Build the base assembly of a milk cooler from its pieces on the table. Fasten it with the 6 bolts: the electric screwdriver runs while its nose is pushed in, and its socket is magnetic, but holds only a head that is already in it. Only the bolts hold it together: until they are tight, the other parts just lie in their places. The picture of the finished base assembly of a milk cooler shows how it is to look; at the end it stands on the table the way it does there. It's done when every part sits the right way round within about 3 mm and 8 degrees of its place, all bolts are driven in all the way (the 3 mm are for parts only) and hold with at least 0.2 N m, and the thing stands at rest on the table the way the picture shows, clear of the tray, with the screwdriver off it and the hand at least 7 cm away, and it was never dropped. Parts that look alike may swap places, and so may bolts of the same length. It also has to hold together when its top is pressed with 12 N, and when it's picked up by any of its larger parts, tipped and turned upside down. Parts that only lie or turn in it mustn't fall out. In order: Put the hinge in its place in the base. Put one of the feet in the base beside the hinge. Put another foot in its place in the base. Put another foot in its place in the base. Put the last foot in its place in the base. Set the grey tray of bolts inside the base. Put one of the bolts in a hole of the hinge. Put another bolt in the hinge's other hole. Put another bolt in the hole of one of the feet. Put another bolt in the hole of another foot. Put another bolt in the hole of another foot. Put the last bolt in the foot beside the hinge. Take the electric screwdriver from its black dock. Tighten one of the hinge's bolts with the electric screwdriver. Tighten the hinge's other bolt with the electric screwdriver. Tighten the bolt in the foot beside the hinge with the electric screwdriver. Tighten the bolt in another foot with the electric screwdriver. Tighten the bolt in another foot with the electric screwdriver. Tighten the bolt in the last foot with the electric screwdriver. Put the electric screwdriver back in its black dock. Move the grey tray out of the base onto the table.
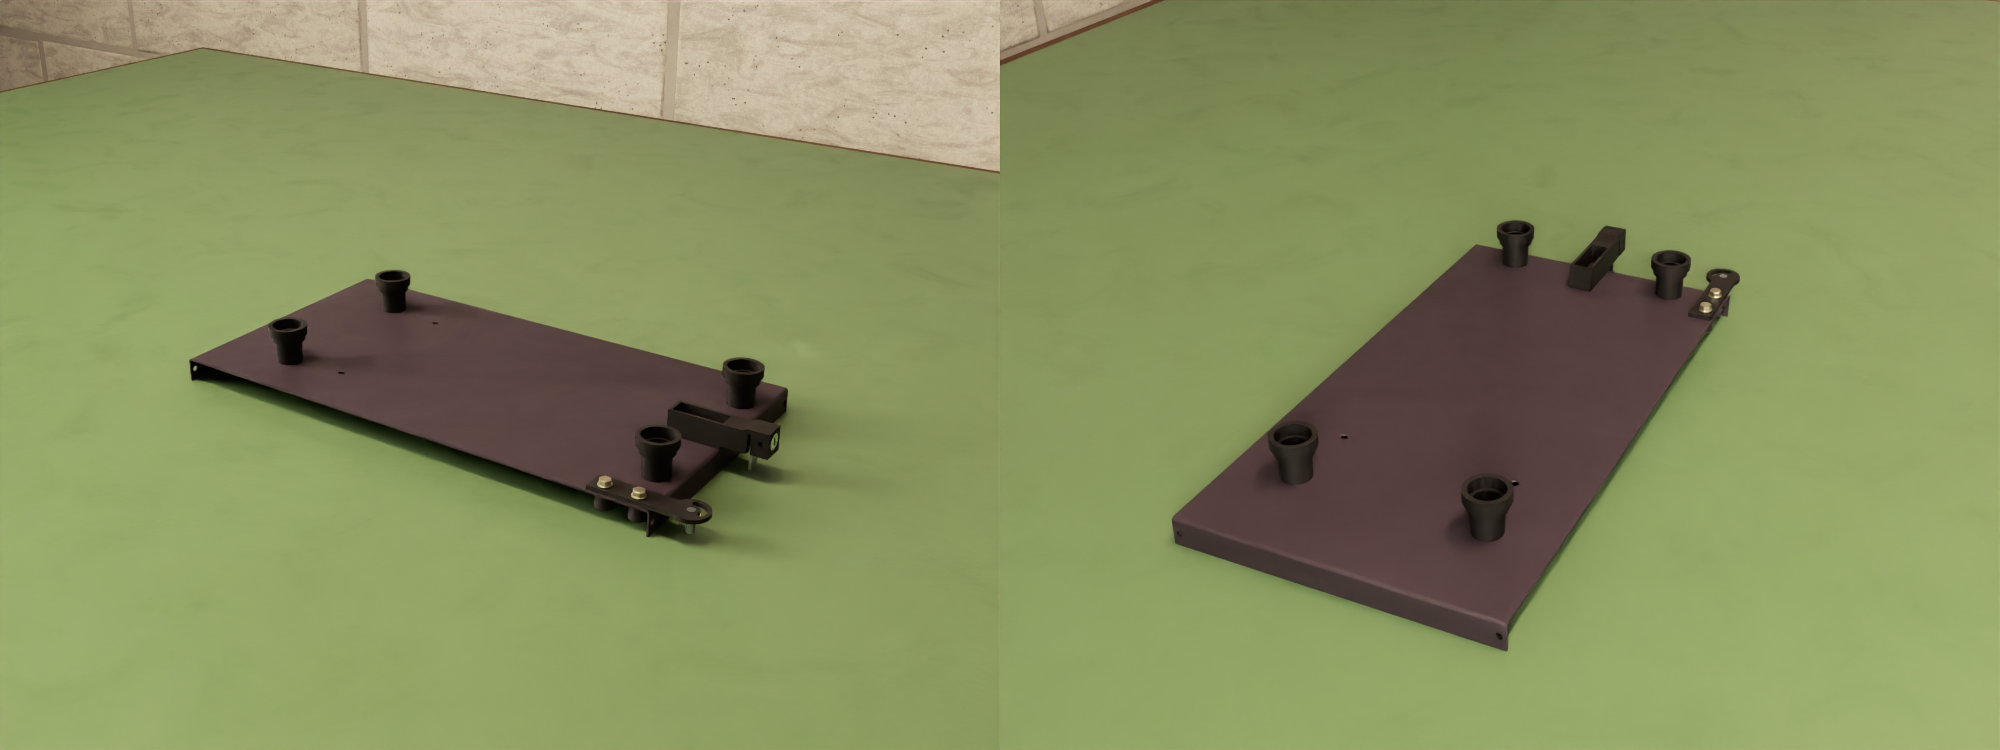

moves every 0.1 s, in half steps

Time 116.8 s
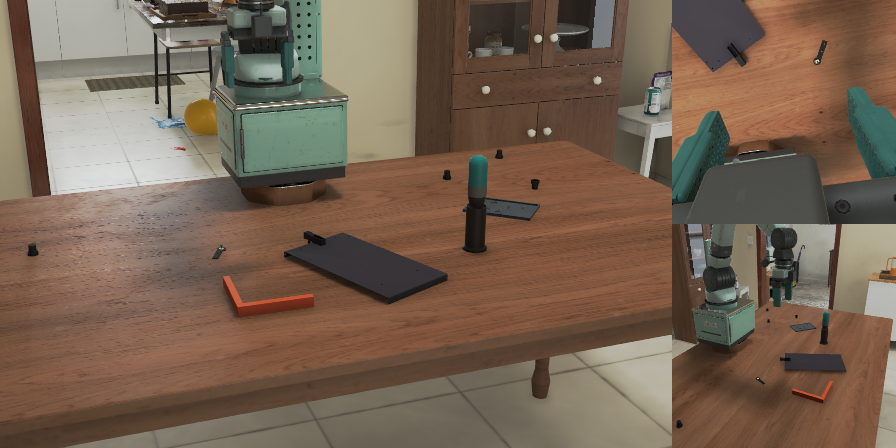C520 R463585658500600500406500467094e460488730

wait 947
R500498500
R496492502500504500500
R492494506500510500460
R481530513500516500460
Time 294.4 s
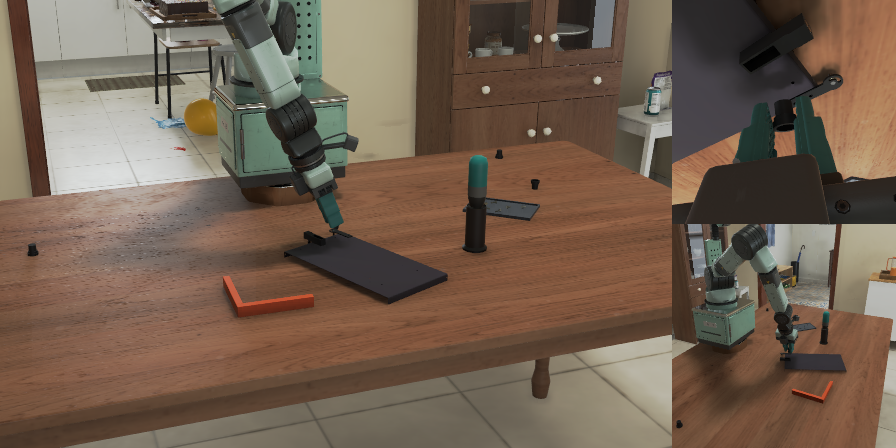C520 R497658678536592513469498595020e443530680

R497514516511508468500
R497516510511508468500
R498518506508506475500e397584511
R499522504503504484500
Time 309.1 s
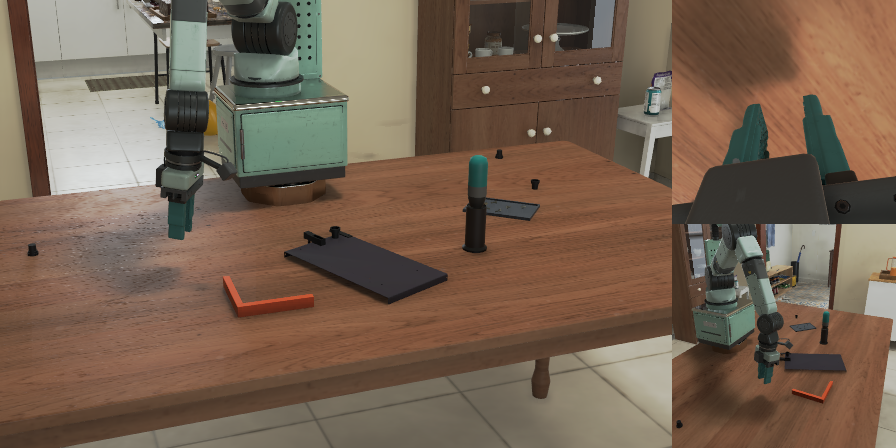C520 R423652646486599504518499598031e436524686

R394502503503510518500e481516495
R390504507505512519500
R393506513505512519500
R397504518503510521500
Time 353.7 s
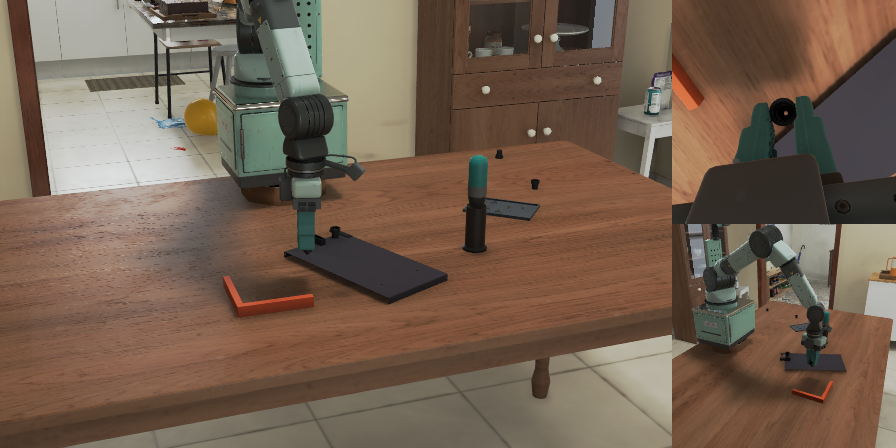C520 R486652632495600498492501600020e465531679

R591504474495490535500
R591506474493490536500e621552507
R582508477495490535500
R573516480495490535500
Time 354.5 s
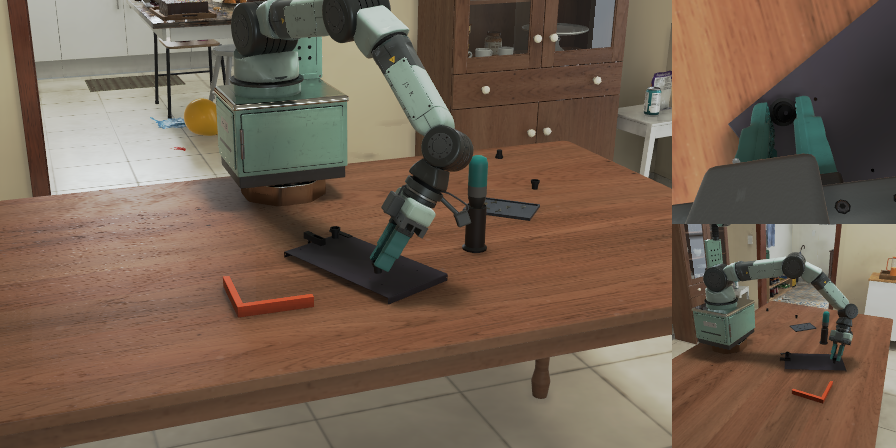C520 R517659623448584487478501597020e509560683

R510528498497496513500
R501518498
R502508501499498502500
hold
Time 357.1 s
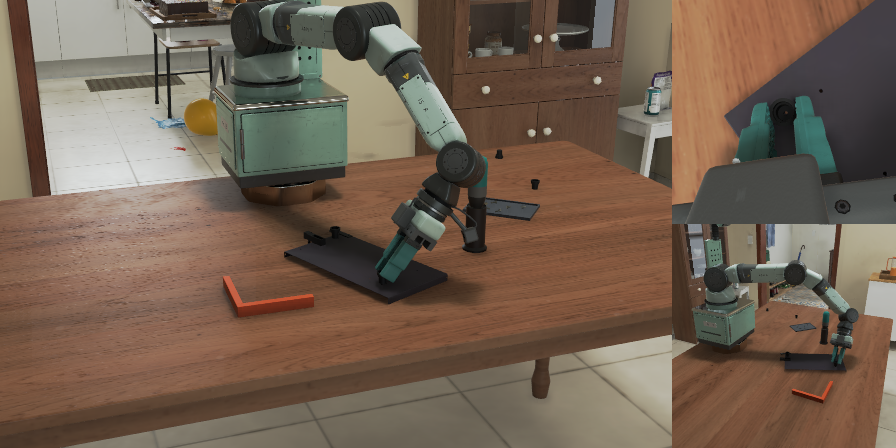C520 R518663623443581484475502597020e512566684

R498504499
R500504500
R500504500
R500502500
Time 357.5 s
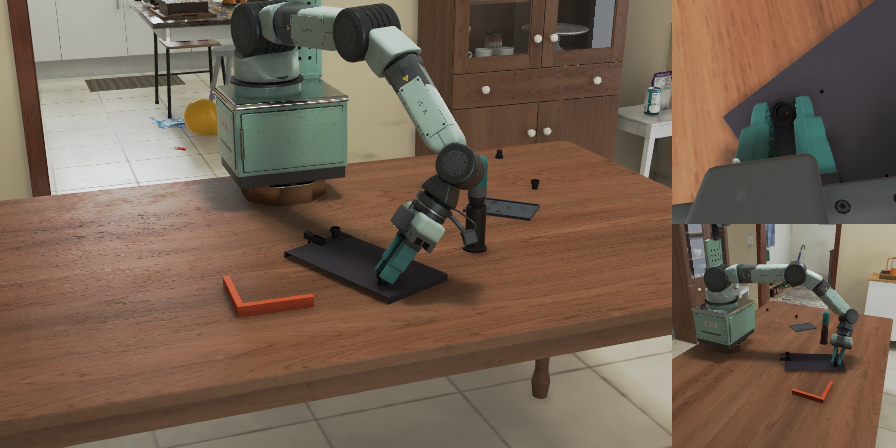C520 R518664623443581484475502597020e512567684

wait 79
R500502500500500500515
R500502500500500500511
hold
hold
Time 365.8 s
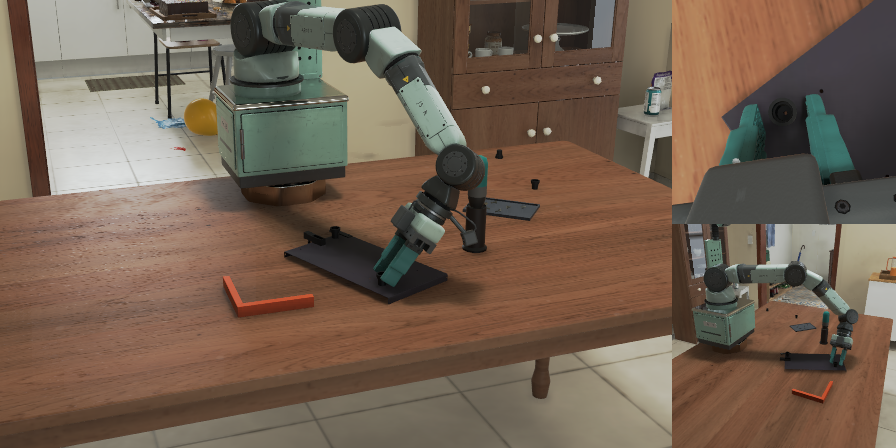C520 R518664623443581484475502597031e512567684

R500488500
R500466500
R513444503500498497500
R541434513502492491500
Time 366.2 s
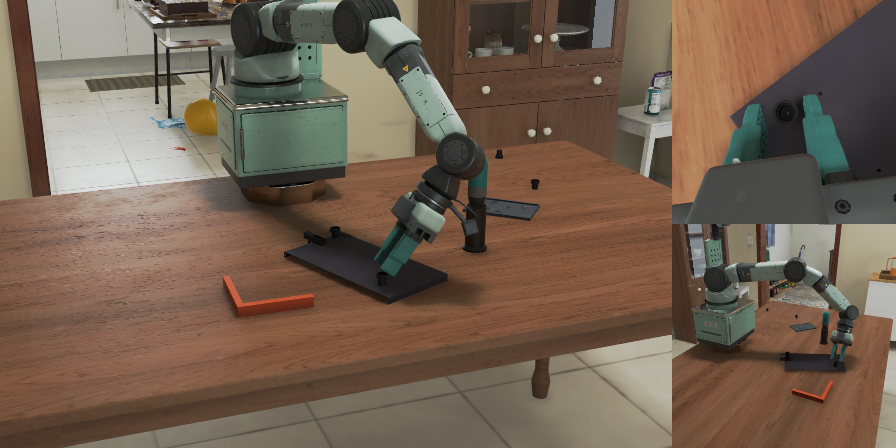C520 R519658623444581484475502597031e512561685

R566438524505488488500
R584450531505488488500e512462520
R593464538505488488500
R596472541505490491500
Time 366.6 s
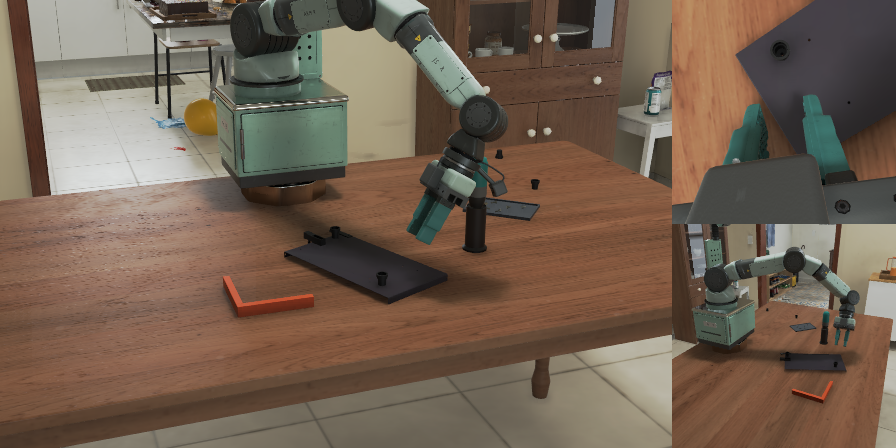C520 R536646629453586481466502594031e515552690

R595480542505490491500
R592484545505490491500
R593486551505492491500
R593488554504492493500
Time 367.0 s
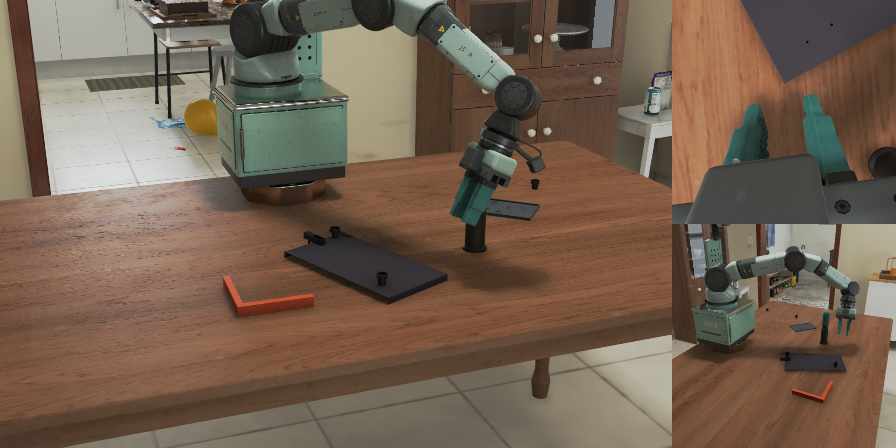C520 R556642639460590481460501592031e522554696

R594490559504492493500
R590492564504492493500
R586494569505492491500e528516531
R581496575505492491500
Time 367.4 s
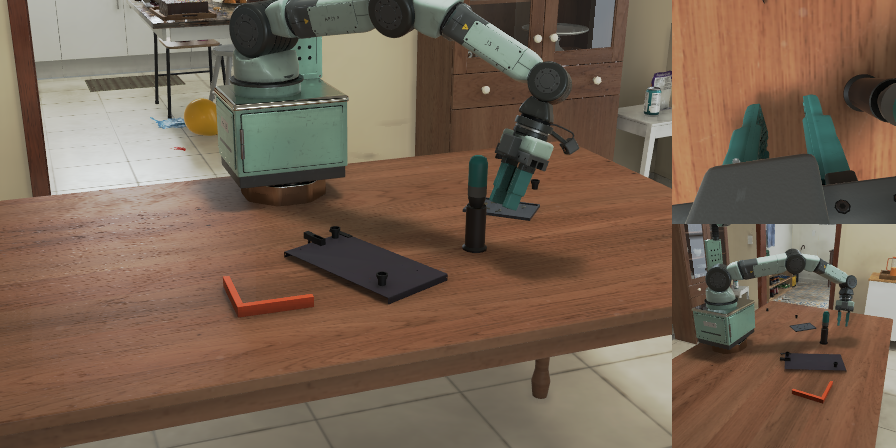C520 R576640653466592482454501589031e530558703

R574500577504492493500
R574500583504492493500
R571500587504492493500
R562500588505492494500
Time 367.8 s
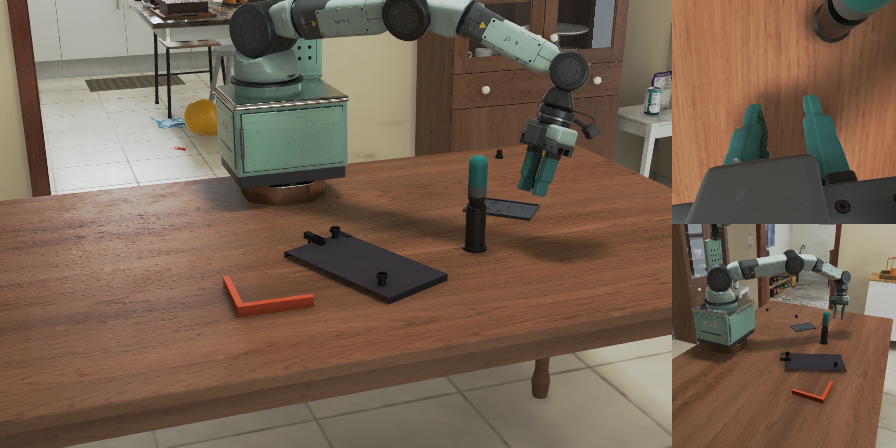C520 R592640670473595482449501586031e537560712

R556502593505492494500
R550504596506492492500
R546502598505490491500
R542502597504492493500
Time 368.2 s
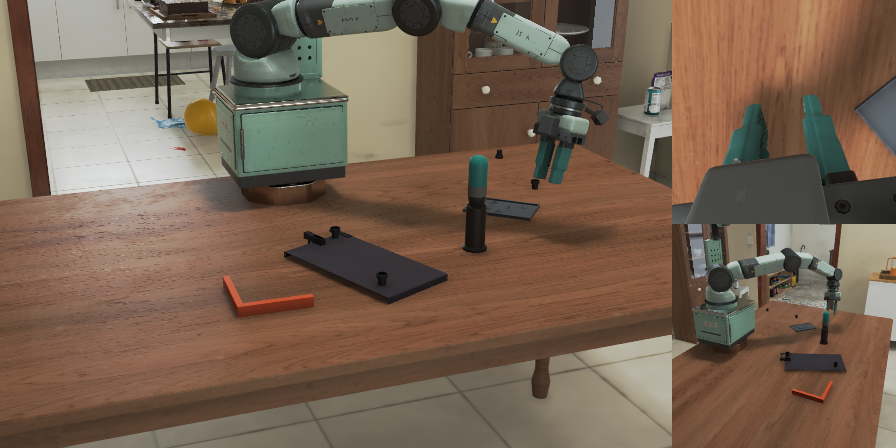C520 R603641690479596484444501583031e541558721

R538502602505492494500e512488536
R532506605506492492500
R528506601506492492500
R522508604505492494500
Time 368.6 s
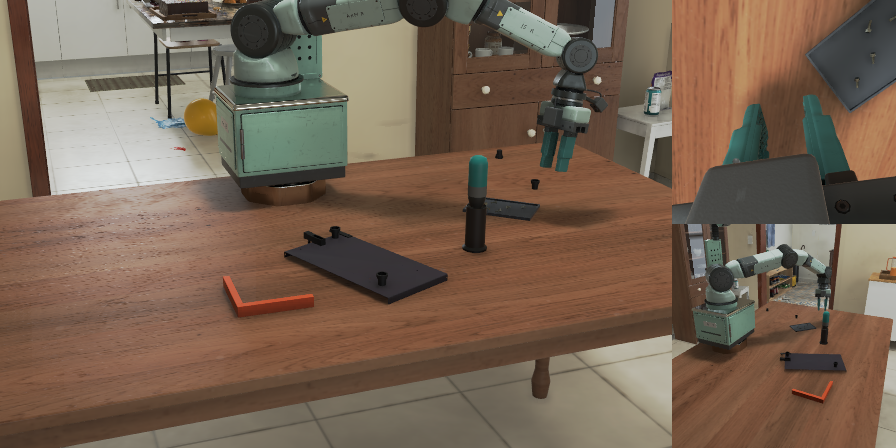C520 R610642712485598487439501579031e544555729

R517510605505492494500
R513514607508490494500
R508518603508490494500
R504522605506490492500
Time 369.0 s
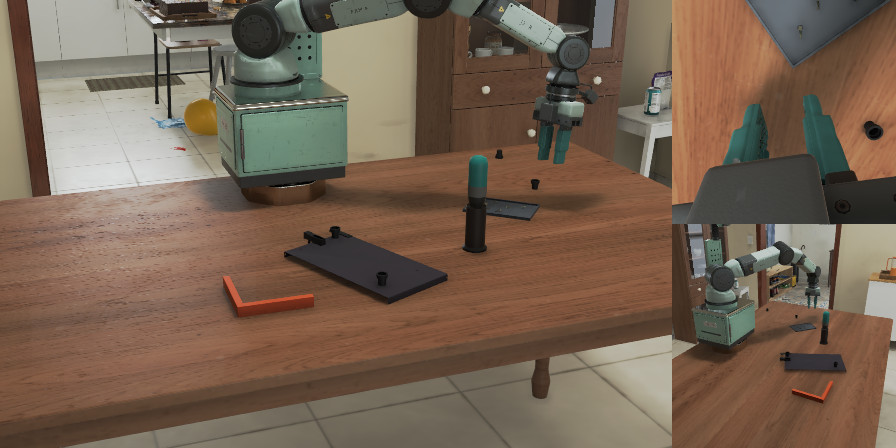C520 R613645735490599491434500575031e545552738

R501526602508490491500e504494529
R498536602509490492500
R495548597509488492500
R493560577509488492500
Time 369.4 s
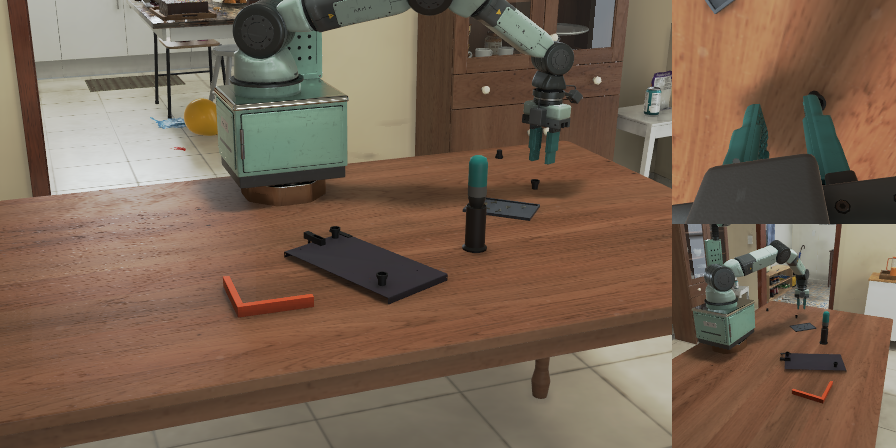C520 R613653757497600496428501569031e547552745

R495566553509490492500
R497564529507494495500
R501546506
R500524497
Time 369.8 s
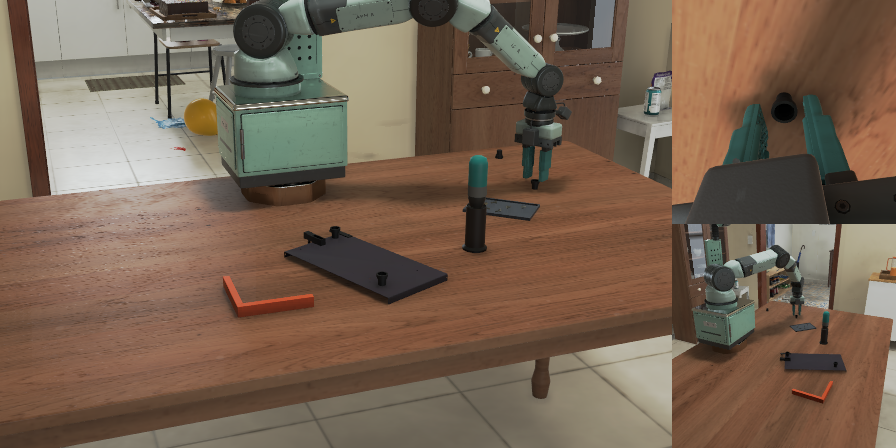C520 R613665764500600500425500566031e549559747

R500506497
hold
hold
hold
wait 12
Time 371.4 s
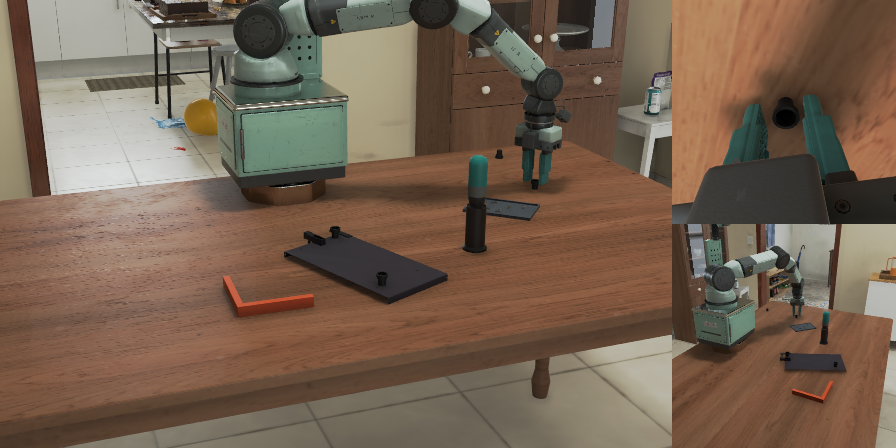C520 R613666764500600500425500566031e549559747

R500504500
R499508502500500500470
hold
hold
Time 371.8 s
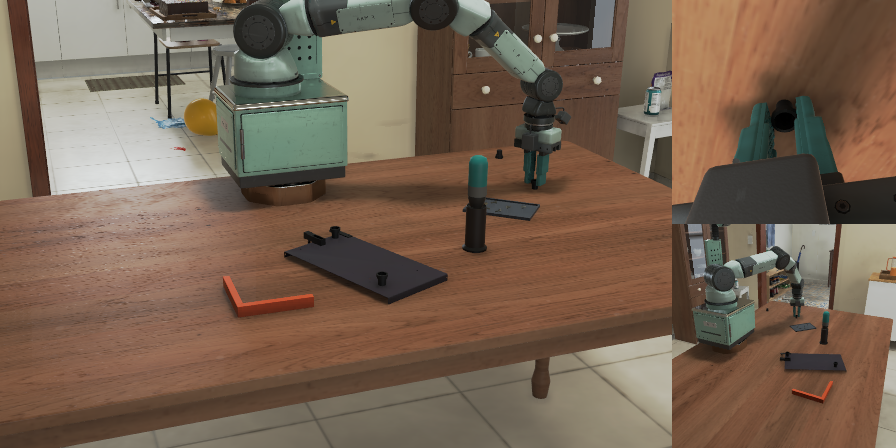C520 R612667764500600500425500566020e549560748

hold
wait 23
R500492497
R498472493500502500500
R489454478500504500500
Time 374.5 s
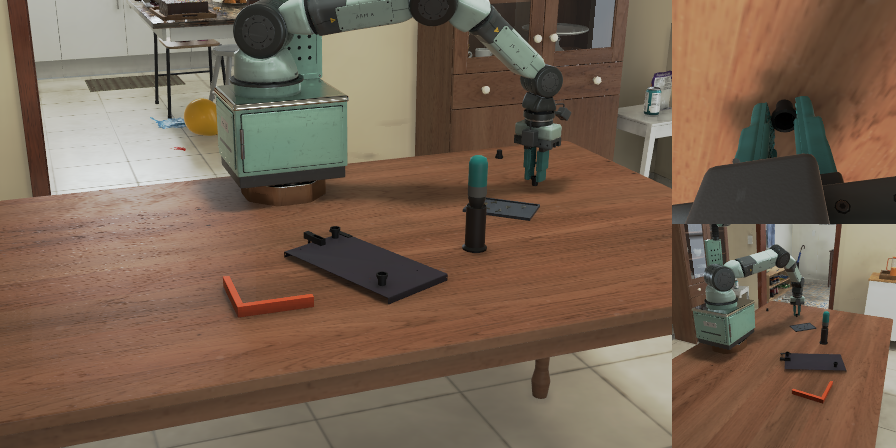C520 R612663763500600500425500566020e548557747

R473448451500506500500e479440457
R457454430500508500500
R446464421502508501500
R440472419502506501500
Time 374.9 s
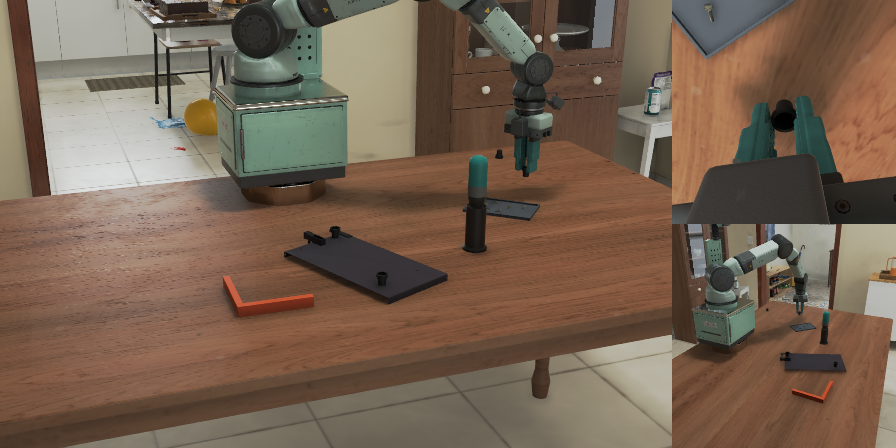C520 R604655751501600500429500570020e542544737

R437480416502506501500
R436484418499506502500
R434486419499504502500e460460448
R430486418500504500500
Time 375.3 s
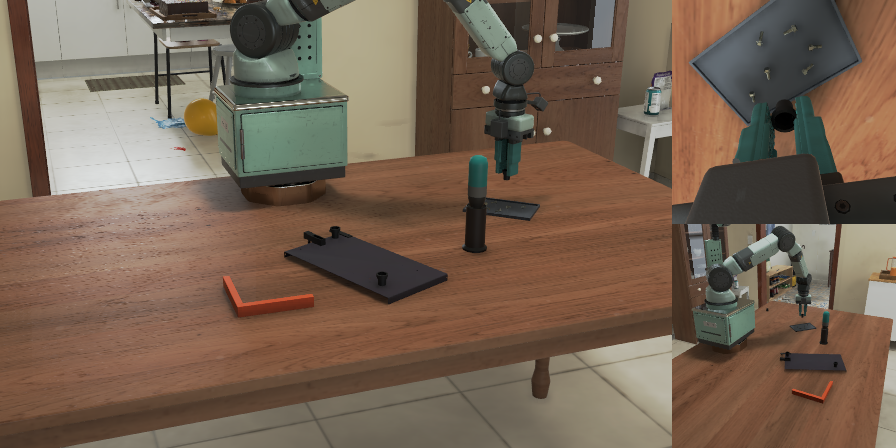C520 R590651733500600500431500573020e534533726

R427490422502506501500
R423494423
R419494422500504500500e449470452
R418494427500504500500
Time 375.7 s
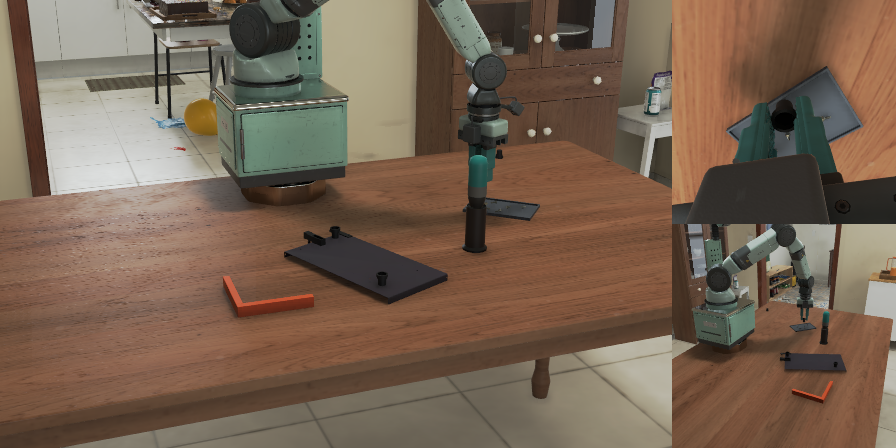C520 R571649714501600501434500575020e523526715

R415494427499506502500
R413496430
R414496434500504500500e444480458
R412496434500504500500
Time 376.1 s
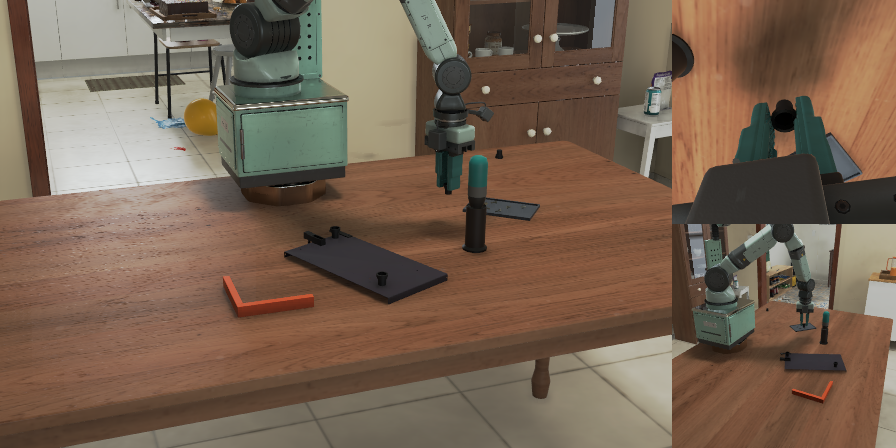C520 R552648700500600500437500577020e511520707

R412496440502504501500
R411496442502504501500
R406498441500506500500
R405500445e437488469
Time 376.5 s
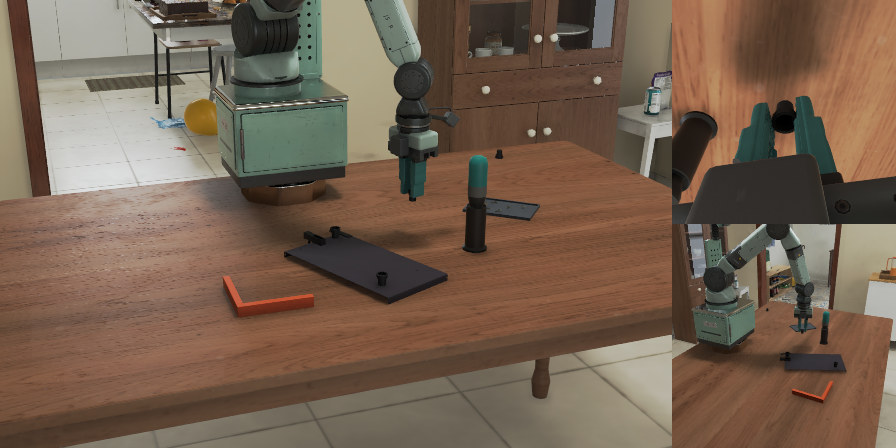C520 R535648689500600501439500579020e499517700

R404502449499504502500
R406502453499506502500
R403500454500506500500
R402502455502506501500e424498473
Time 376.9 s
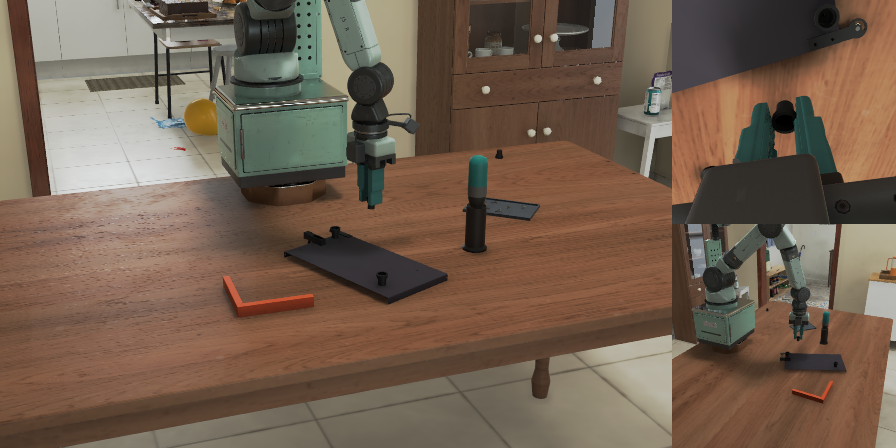C520 R512648677500600501442500582020e485515695

R404506456502506501500
R402514455500506500500
R402520458500508500500
R406528463499510502500
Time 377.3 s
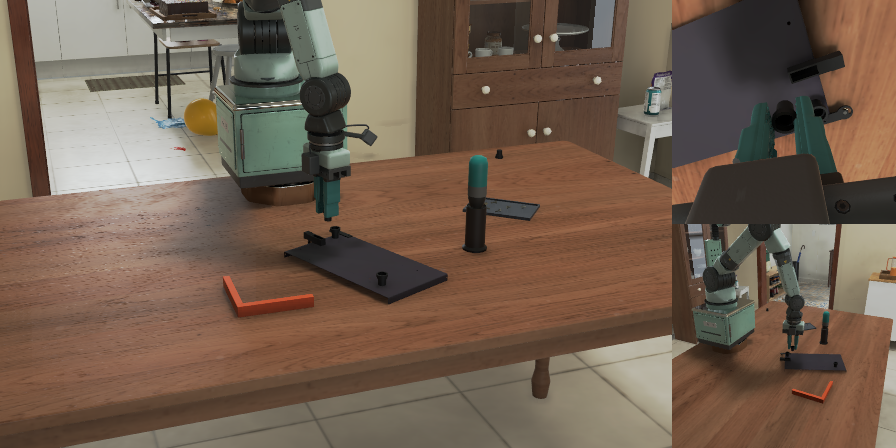C520 R490651668500600501447499585020e469516689

R418542474499510502500
R436550480500510500500
R466550490500506500500
R490538497
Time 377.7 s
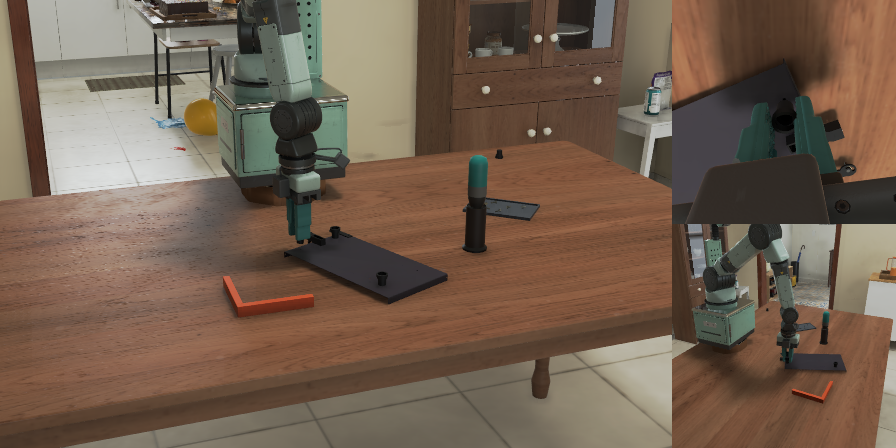C520 R480662665500600501452499587020e464524683

R501518498
R501504498
hold
hold
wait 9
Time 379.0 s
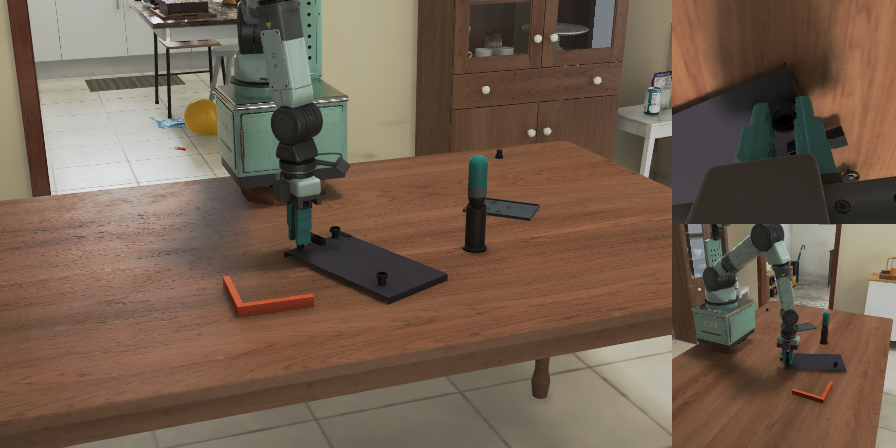C520 R480663665500600501452499587020e466525682

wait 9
R500502500501500498500
R500504500501500496500
R500504500501500493500
R499504502501500493500
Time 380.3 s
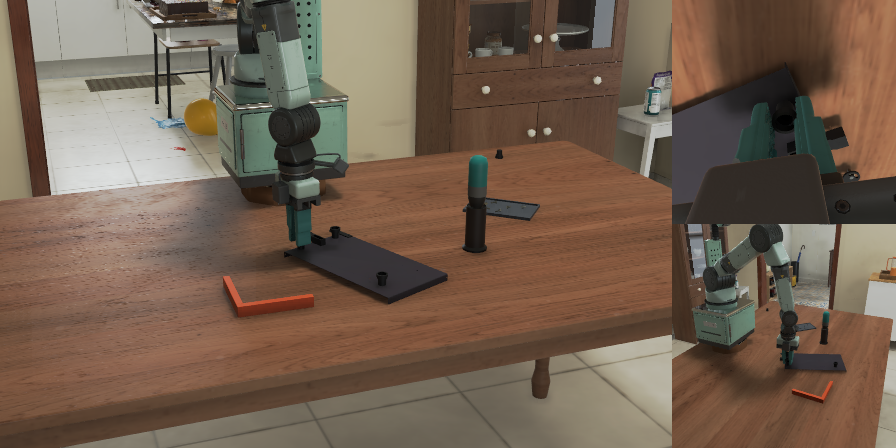C520 R480663665502600501451500587020e463526681

R499504502501500493500
R500504500
hold
hold
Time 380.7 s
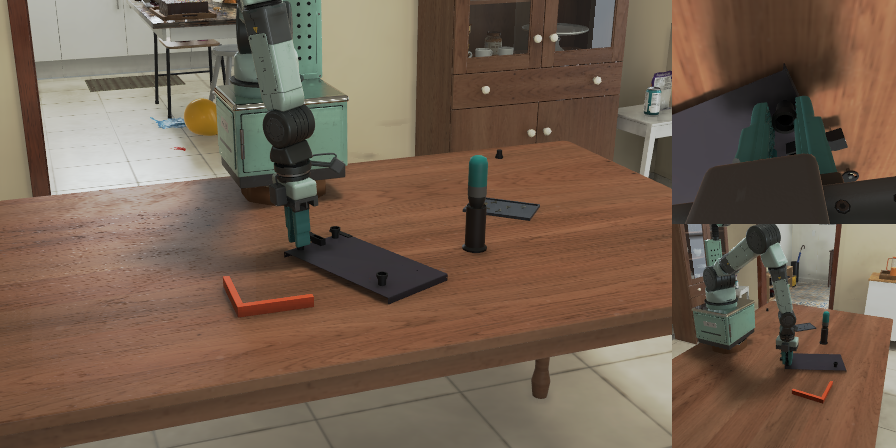C520 R480664665506600502451501587020e460527680

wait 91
R500502500500500500515
R500502500500500500511
hold
hold
hold
